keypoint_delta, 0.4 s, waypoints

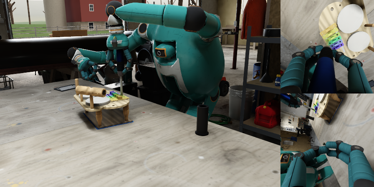R -256 265 1345, 60 47 -65, -59 81 3, 0, tips 0 -5 128, 12 5 130, -12 5 130. L -87 179 1029, 4 100 2, -99 4 13, 17, tips 0 18 145, 12 -18 146, -12 -15 147. Base. Camera 383, -1 26 96, 100 3 0

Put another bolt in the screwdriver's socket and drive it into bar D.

R525509468514461495507465482t500500499i500500499m500500500 L499505499516500499487501503t500473486i500527487m500515494 B500500500
